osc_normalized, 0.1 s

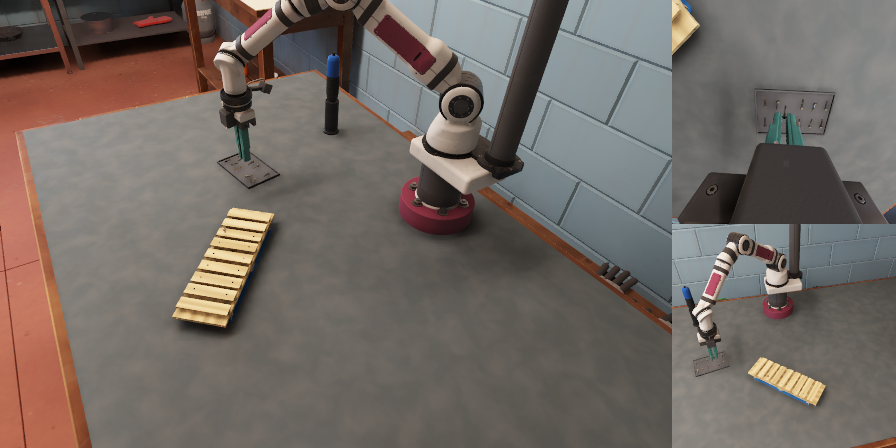R 330 -344 65, -5 -6 -100, 15 -99 5, 6. Camera 667 580 685, -42 -63 -66, -85 53 4

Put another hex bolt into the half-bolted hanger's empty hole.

[0.033, 0.090, 0.039, -0.098, 0.092, 0.113, 1.00]
